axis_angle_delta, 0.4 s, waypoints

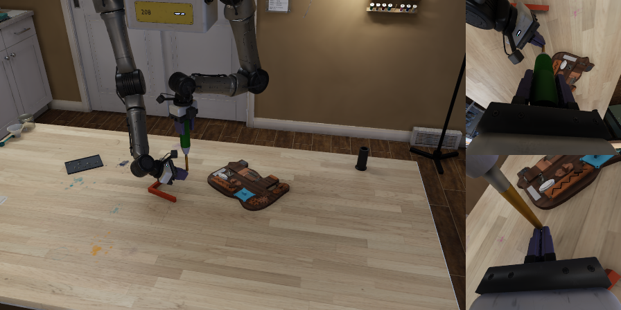R 210 67 813, -51 71 -48, 85 51 -15, 2. L 203 85 1022, 0 -1 -100, -89 46 0, 37. Base. Camera 1520 552 1780, -83 -18 -53, -21 98 0

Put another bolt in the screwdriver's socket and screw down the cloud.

right position: 0.0 0.0 0.1; rotation: 0.99 0.00 0.12 0.1; gripper: 0.0
left position: 0.4 0.1 0.0; gripper: 0.0
